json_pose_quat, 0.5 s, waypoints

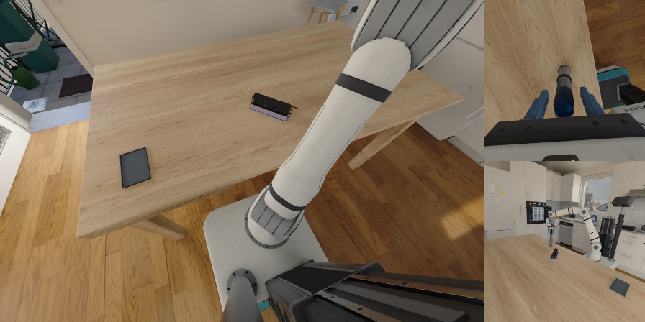R 342 -474 939, 0 -1 -100, -98 19 0, 58. Base. Camera -13 126 1305, 48 -18 -86, -35 -94 0
{"arm": {"position": [0.342, -0.474, 0.939], "rotation": [0.005, 0.637, -0.771, 0.004], "gripper": 0.058}, "base": [0.000, 0.000, 0.000]}

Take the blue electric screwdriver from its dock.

{"arm": {"gripper": 0.010}}
